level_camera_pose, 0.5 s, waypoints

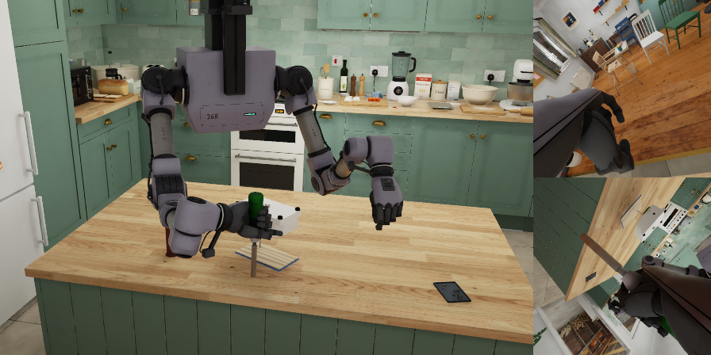R 39 526 1102, 98 14 -10, 5 32 95, 0, tips 33 78 94, 26 110 122, 5 36 69, -11 31 66, -25 27 67. L 317 590 1276, 0 100 0, -7 0 100, 16, tips 15 -25 109, 23 -68 110, 5 -43 74, -11 -40 66, -27 -37 59. Base. Camera 901, 0 33 94, 100 -1 0
R510632525598514490505532595000t500500500i500500500m500500500r500500500l500500500 L579648569500600500493500600016t500500500i500500500m500500500r500500500l500500500 B500500500

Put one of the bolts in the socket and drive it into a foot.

R510631525598515490505532595000t500500499i500500499m500507489r499509482l498510478 L579647569500600500493500600016 B522502493
